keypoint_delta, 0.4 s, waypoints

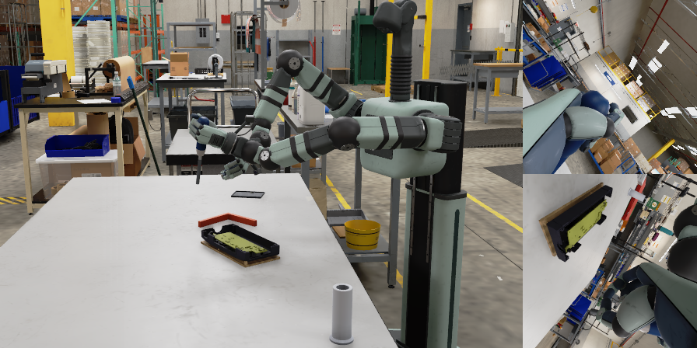R -124 420 1845, -85 45 -26, 28 -3 -96, 0, tips 14 32 91, 16 43 92, 5 37 53, -8 36 47. L -204 235 1798, -71 -43 56, 58 10 81, 0, tips 31 -53 87, 16 -29 65, 5 -27 63, -8 -23 59. Base. Camera 589, 0 22 98, 100 1 0

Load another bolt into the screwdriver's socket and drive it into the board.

R494522494498450448506451451t502509496i502489491m500500500r500500500 L500499500500501501500501501t497489493i500493478m500490482r498487480 B500500500
